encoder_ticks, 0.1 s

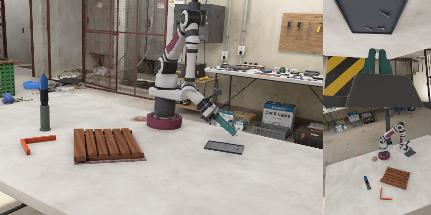R joints -55 41 141 112 62 -14, 84 383 69, -23 76 -61, -97 -24 6, 6. Camera 1323 849 468, -81 -53 -24, -56 83 5
1424,2509,3647,3327,2754,1893,6

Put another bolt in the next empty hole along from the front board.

1470,2454,3621,3113,2752,2044,0
